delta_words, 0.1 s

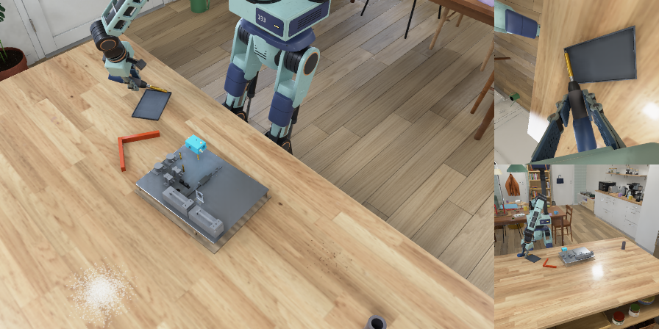R -393 940 1200, 6 91 41, -13 42 -90, 29. Base. Camera 1765, 0 75 66, 100 0 0

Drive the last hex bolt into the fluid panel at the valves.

R right 1 up 16 near 7 ccw 4 close 29 B500500500
